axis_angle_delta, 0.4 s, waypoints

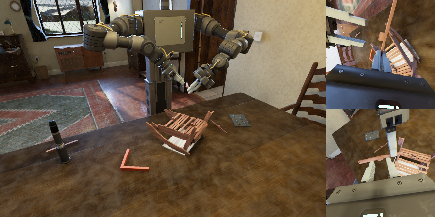R 428 -70 311, 30 64 -71, 91 -42 0, 34. L 486 -51 274, -30 -64 -71, 30 64 -71, 4. Base. Camera 1287 -552 657, -81 34 -47, 40 92 -2

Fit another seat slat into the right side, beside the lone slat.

right position: 0.3 0.8 -0.8; rotation: -0.65 -0.48 0.59 0.4
left position: 0.0 0.0 0.0; gripper: 0.0
base: 0.0 0.0 0.0
